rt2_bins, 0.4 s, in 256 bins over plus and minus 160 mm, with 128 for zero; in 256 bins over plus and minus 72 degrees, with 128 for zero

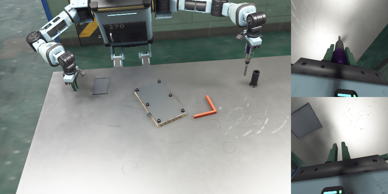R 476 -295 121, 0 0 -100, 98 -19 0, 14. L 463 676 264, 0 0 -100, -99 -16 0, 34. Base. Camera 1749 168 1287, -70 -4 -71, 2 100 -8

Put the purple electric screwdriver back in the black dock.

0 128 128 128 128 128 128 223 105 182 124 128 128 128 254 128 128 128
